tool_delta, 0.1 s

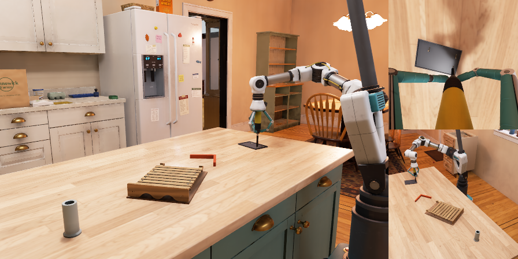R 348 374 1632, 2 100 -1, 31 -1 -95, 20, tips 0 -17 166, 15 7 166, -13 7 166. Base. Camera 446, 0 20 98, 100 1 0

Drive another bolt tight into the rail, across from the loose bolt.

R500500501500500500485t500523484i473482477m519488485
